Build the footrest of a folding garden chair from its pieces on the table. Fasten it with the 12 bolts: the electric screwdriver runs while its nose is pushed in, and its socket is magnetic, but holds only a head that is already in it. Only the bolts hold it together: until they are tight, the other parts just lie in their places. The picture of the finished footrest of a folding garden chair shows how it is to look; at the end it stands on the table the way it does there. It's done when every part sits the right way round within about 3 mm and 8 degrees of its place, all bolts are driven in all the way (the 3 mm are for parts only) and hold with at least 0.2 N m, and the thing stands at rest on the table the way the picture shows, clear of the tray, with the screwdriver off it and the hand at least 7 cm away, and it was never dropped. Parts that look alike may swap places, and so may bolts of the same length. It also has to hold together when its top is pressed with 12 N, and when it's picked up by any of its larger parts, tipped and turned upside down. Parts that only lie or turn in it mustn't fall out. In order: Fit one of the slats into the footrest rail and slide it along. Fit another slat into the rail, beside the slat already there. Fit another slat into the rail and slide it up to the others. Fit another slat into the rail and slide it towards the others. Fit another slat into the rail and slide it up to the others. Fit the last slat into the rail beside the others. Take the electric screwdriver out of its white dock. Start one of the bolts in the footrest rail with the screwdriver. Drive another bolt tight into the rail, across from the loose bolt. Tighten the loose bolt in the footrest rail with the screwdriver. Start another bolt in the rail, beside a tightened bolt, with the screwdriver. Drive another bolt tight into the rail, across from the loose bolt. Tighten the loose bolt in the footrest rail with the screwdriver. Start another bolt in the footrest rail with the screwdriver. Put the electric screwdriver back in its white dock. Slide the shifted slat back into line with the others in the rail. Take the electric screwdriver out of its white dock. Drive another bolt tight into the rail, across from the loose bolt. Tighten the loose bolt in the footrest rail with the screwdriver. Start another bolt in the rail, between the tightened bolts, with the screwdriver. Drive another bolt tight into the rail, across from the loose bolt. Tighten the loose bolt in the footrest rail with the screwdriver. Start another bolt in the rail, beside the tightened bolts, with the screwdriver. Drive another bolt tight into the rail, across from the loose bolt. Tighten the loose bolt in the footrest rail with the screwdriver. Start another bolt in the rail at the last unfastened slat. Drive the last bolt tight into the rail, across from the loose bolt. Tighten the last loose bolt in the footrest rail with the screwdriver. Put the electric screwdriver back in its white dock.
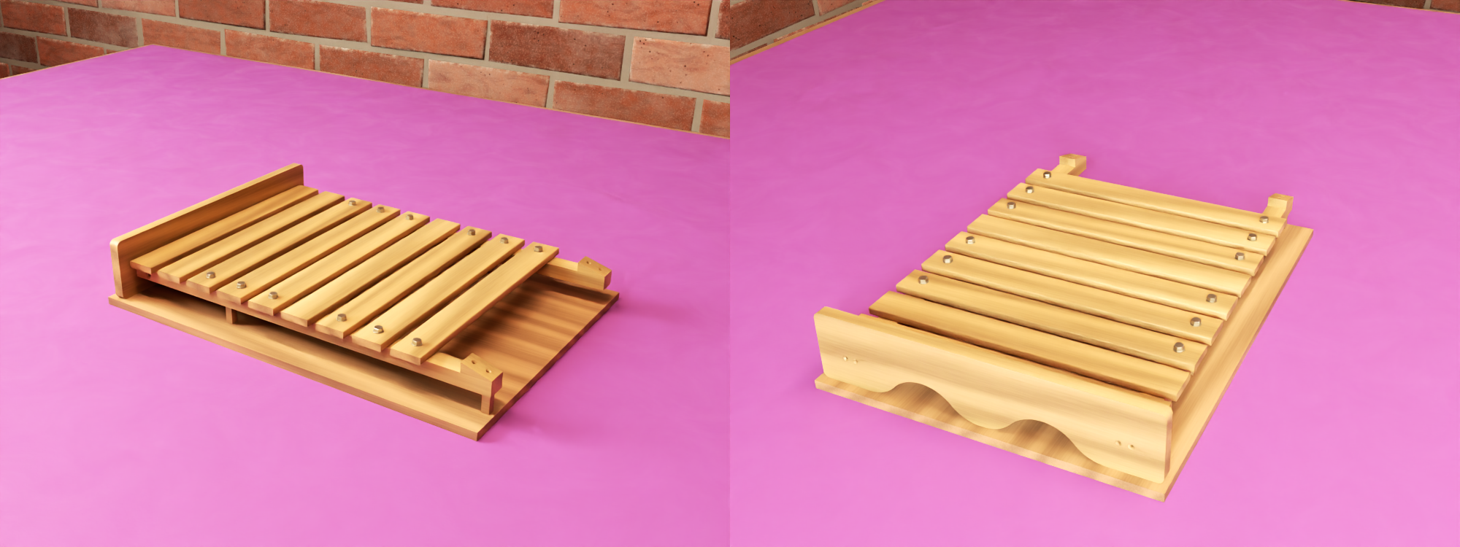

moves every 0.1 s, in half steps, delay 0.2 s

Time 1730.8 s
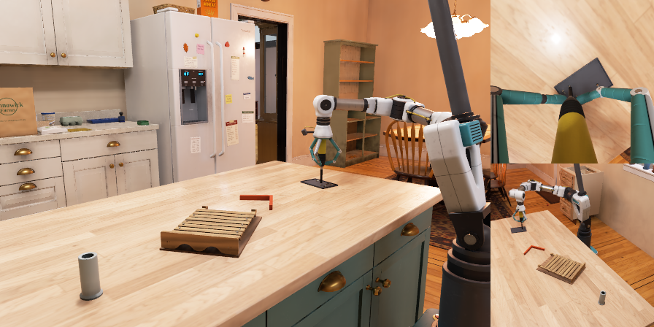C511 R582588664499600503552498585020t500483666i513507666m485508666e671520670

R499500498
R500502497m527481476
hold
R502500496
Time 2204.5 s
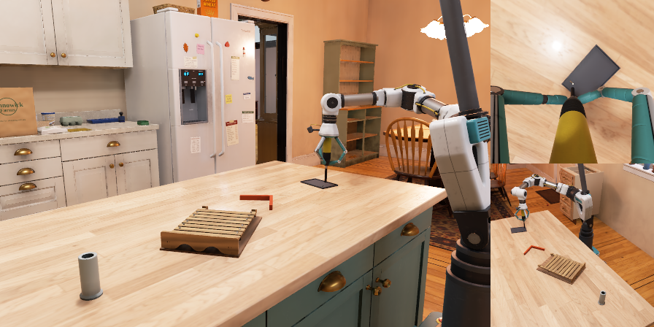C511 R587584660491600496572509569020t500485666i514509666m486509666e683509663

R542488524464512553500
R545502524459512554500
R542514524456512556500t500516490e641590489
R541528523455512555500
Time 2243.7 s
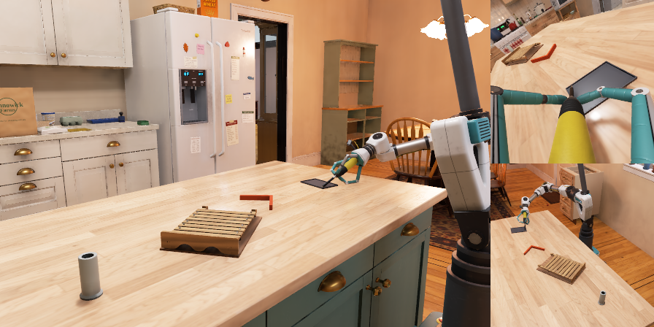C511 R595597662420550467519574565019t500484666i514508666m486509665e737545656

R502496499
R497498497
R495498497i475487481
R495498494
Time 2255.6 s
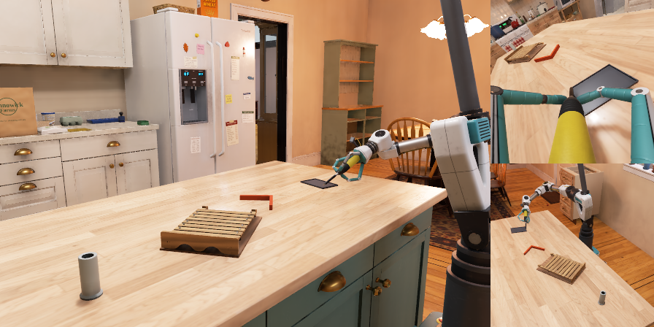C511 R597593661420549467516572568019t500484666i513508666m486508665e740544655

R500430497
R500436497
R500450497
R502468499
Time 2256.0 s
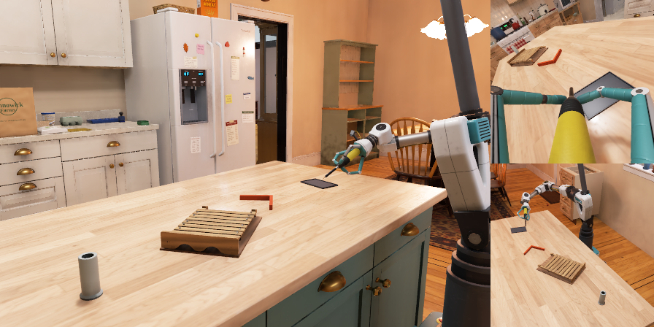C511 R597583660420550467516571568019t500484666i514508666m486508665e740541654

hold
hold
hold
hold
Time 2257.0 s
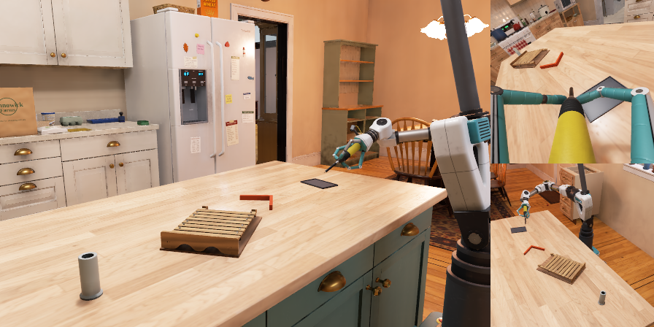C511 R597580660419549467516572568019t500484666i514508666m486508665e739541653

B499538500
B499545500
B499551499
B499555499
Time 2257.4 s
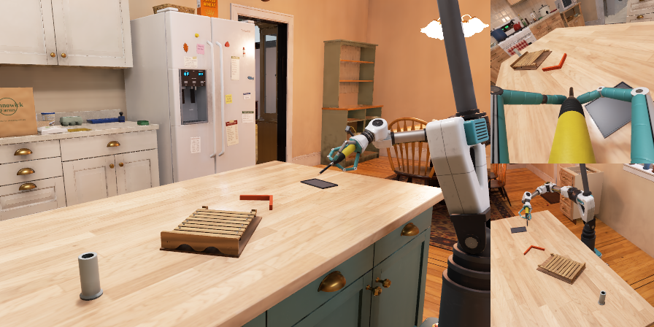C511 R585580648420550467516571568019t500484666i514508666m486508665e728540642

Ri477487483 B499559500
B498564500
B498568500
R496494493 B498571500
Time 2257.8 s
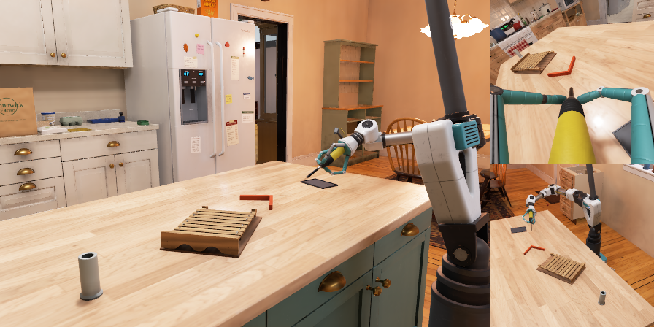C511 R568580630420549467516572568019t500484666i514508666m486508665e711541624

B499573500
B498572500
B498569500
B498564500
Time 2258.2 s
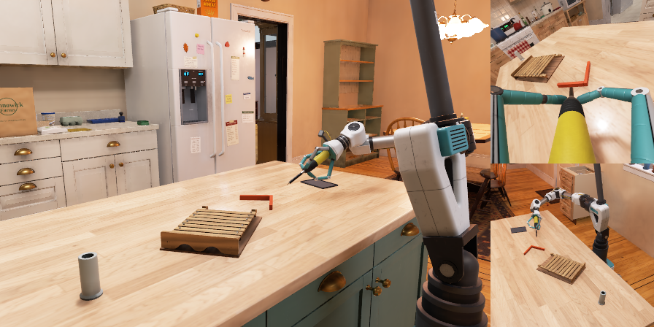C511 R549580610420550467516571568019t500484666i514508666m486508665e695541607

B499560499
B499556499
B499552500
B499546500
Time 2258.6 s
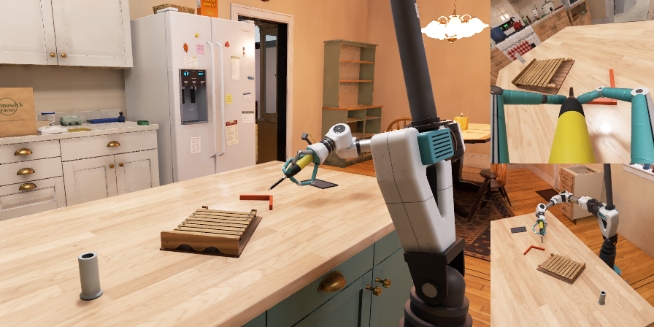C511 R531580590420550467516571568019t500484666i514508666m486508665e676541586

B499539500
B499530500
B499520500
B500510500
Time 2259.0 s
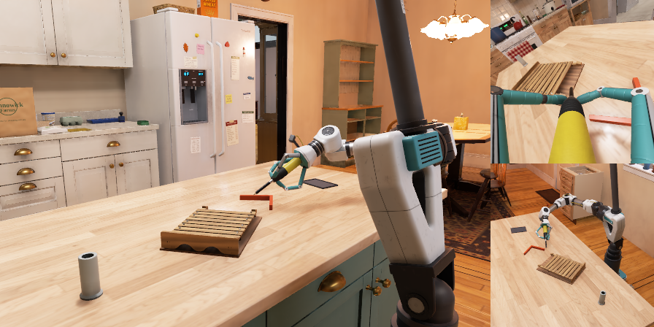C511 R516580575420550467516571568019t500484666i514508666m486508665e660541569

hold
hold
hold
hold
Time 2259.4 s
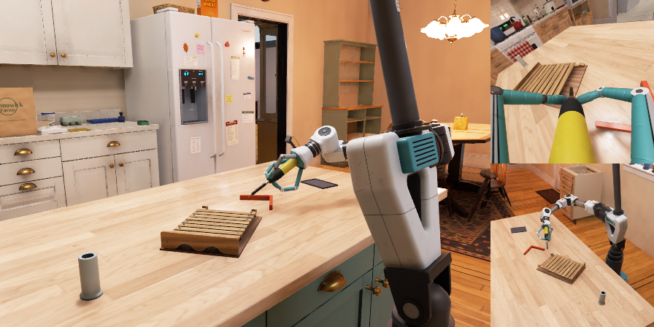C511 R516580575419549467516572568019t500484666i514508666m486508665e659541567

hold
hold
hold
hold
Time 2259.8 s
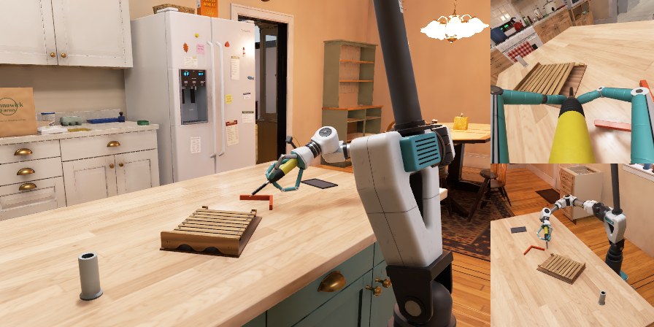C511 R514580574420549467516571568019t500484666i514508666m486508665e658541568

hold
hold
hold
hold
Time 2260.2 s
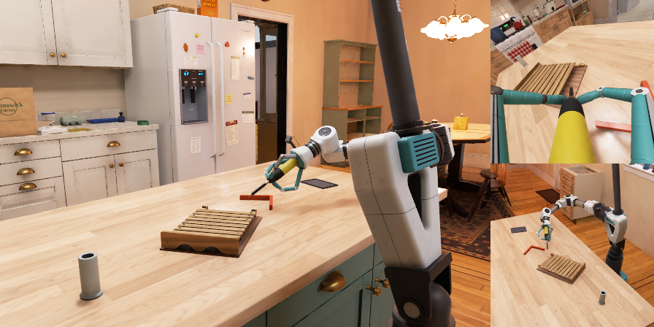C511 R515580574420549467516571568019t500484666i514508666m486508665e658541567

hold
R498494494 B500500500
hold
hold
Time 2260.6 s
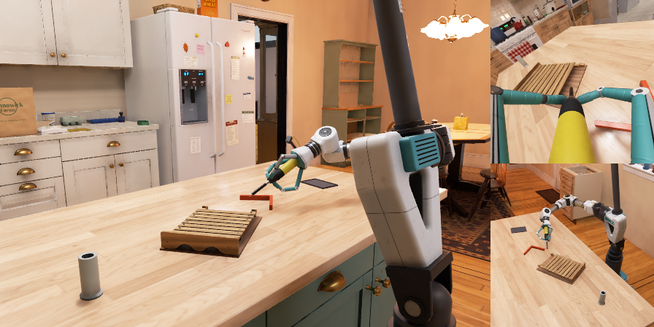C511 R514580573420550467516571568019t500484666i514508666m486508665e658541568

hold
hold
hold
R496494493
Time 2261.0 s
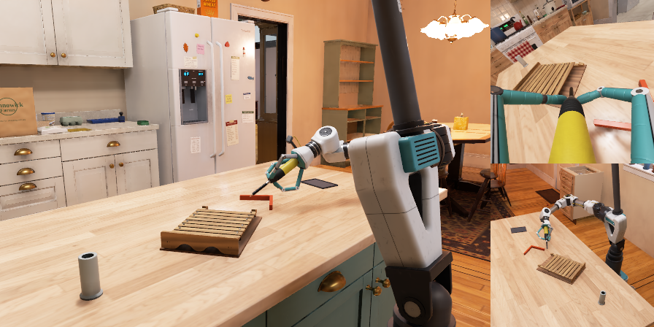C511 R516580575420549467516572568019t500484666i514508666m486508665e659541567

hold
hold
hold
hold
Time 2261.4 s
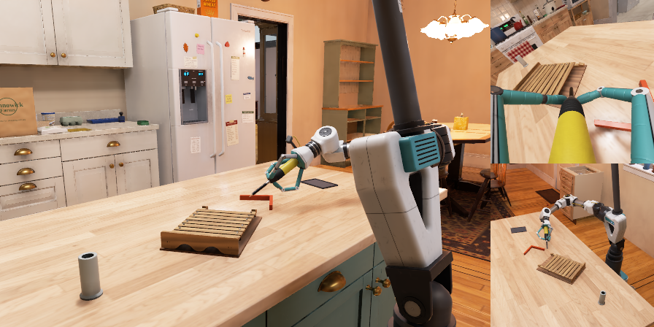C511 R515580574420550467516571568019t500484666i514508666m486508665e658541568

hold
hold
hold
Ri478487483
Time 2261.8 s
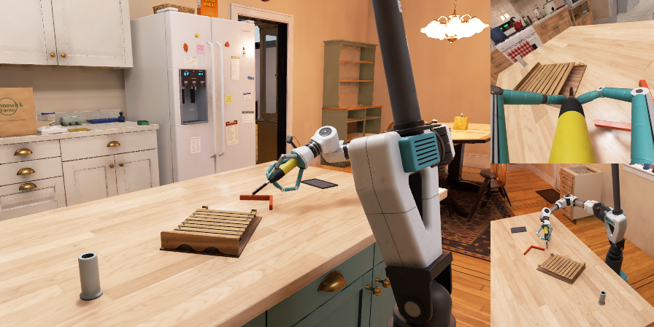C511 R515580575420549467516572568019t500484666i514508666m486508665e659541568

hold
hold
hold
hold
hold
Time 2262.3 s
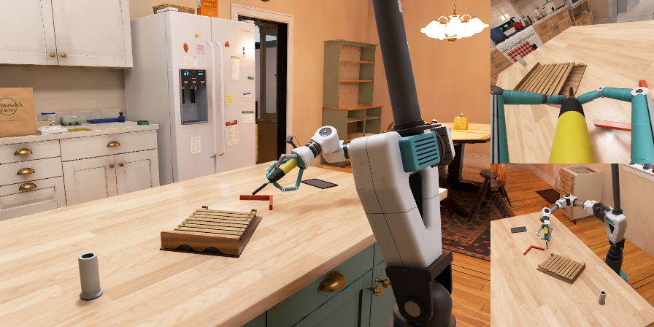C511 R515580574420549467516571568019t500484666i514508666m486508665e658541568

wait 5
Ri478487484
hold
hold
hold
hold
R492488494505498493500
R478472487511496485500
R453454480520492474500
R424444471531490462500
R399442466537486454500
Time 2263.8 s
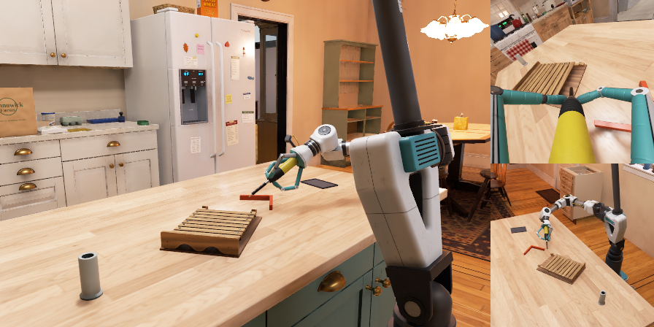C511 R513578574422554468518569571019t500484666i514508666m486508665e654539570

R382448465540486449500t500521485e305424553
R374458462539484450500
R371466459537484452500
R368476456534482451500e269412484
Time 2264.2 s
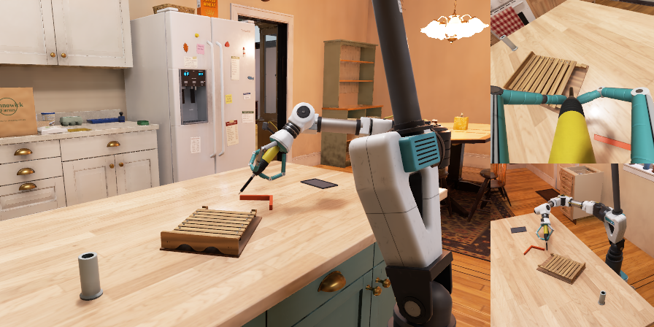C511 R498572569441577474526548584019t500484666i514508666m486508665e624529579

R369488453533482450500
R373500455532480448500
R380510456532480448500
R398516462527482452500
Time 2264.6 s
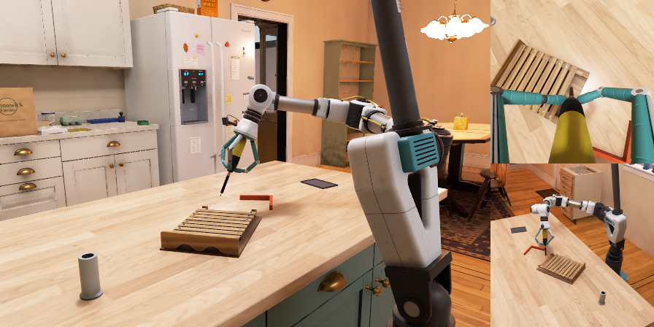C511 R478570563468594486526523594019t500484666i514508666m486508665e584514574

R424518468521484463500
R456516477514490477500
R482510489508494488500
hold
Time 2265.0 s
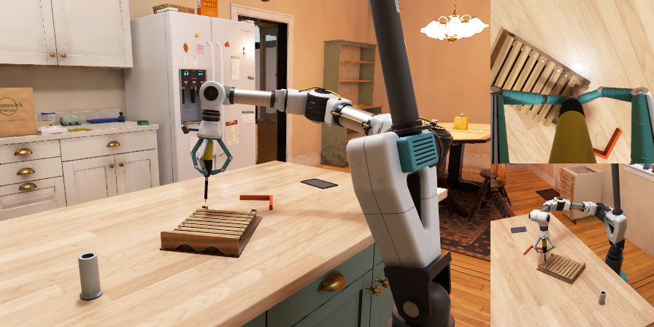C511 R463574558495600498520503598019t500484666i514508666m486508665e555510558

hold
R500498497501500502500
hold
hold
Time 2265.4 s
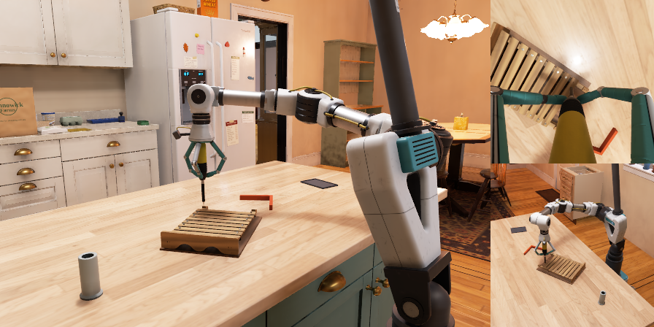C511 R462575558498600500518501598019t500484666i514508666m486508665e553510557

hold
hold
hold
R503494497498500501500
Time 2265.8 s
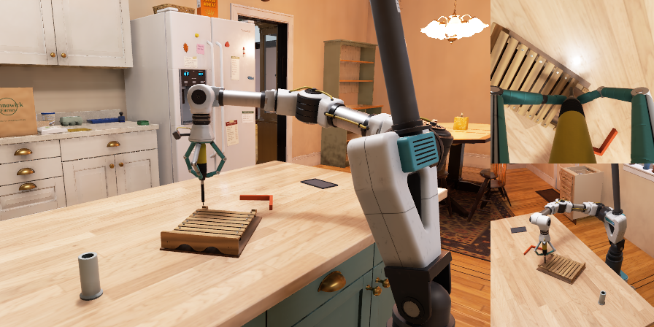C511 R461575558498600500518500598019t500484666i514508666m486508665e552510556

hold
hold
R500496497
hold
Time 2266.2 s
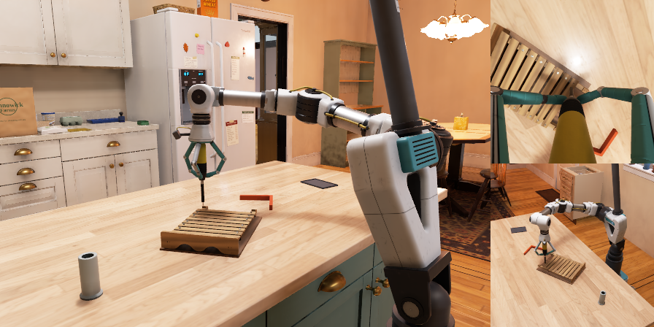C511 R461575558497600500518501598019t500484666i514508666m486508665e553510557

hold
hold
hold
hold
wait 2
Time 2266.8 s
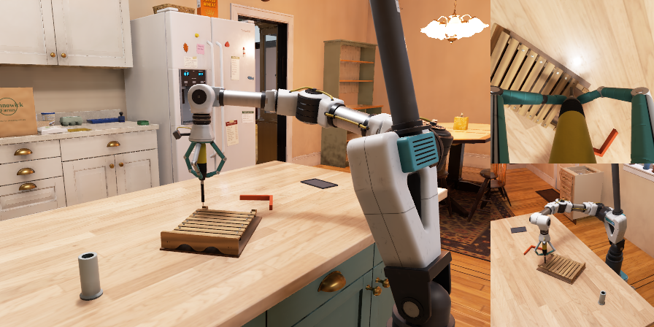C511 R461575558497600499518501598019t500484666i514508666m486508665e553511557

hold
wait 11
R497498497
R496502498
R493504498
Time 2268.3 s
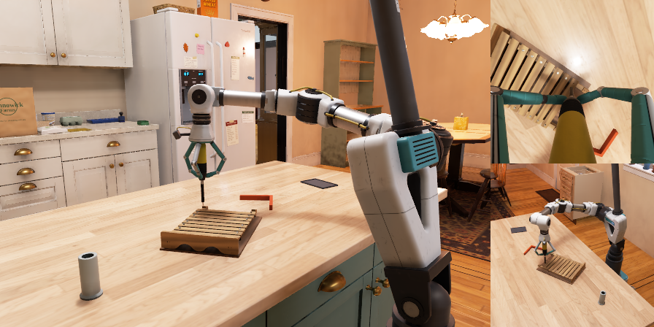C511 R461575558497600499518501598019t500484666i514508666m486508665e553511557

R494504500
R493502501
R493502501
R493504501
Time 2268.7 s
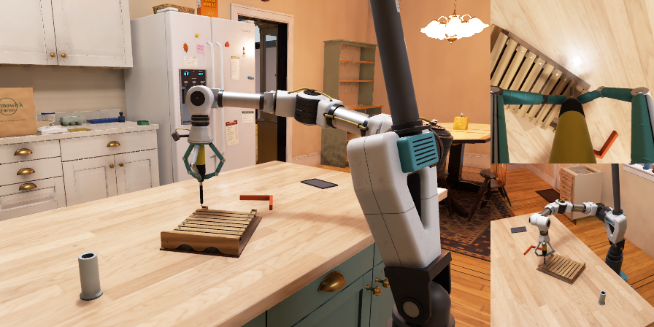C511 R460577558497600499518501598019t500484666i514508666m486508665e551511556

R493504498
R496504498
R499502496m525482478
R500502497
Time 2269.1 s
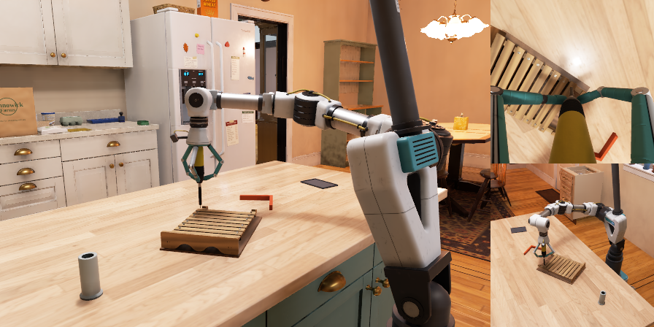C511 R459578559497600499518501598019t500484666i514508666m486508665e550512555

hold
R502500499i479487484
hold
hold
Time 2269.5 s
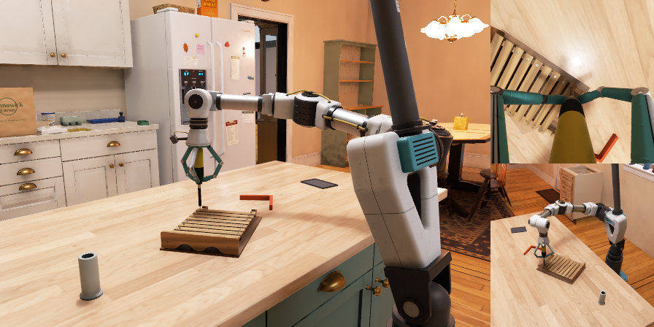C511 R459579559497600499518501598019t500484666i514508666m486508665e550513555

R502498496
R502500496
hold
R500502497
R500496497
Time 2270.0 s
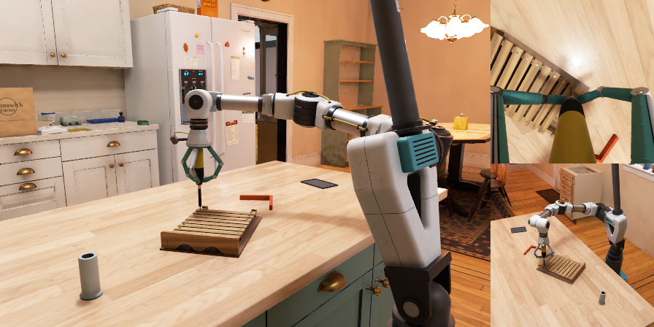C511 R459579559497600499518501598019t500484666i514508666m486508665e550513556

hold
hold
hold
R502496496
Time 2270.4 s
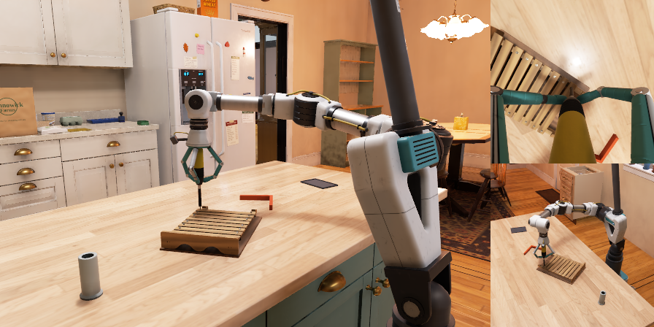C511 R459579559497600499518501598019t500484666i514508666m486508665e550513555

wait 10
Ri479488485
hold
hold
hold
R502498496
hold
hold
hold
hold
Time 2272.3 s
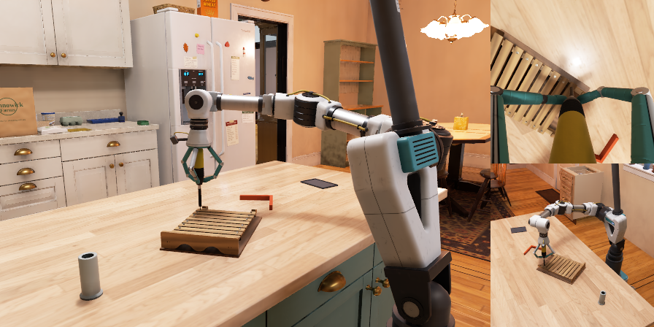C511 R459579558497600499518501598019t500484666i514508666m486508665e550513556

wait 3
Re493514498
hold
hold
R502498499
hold
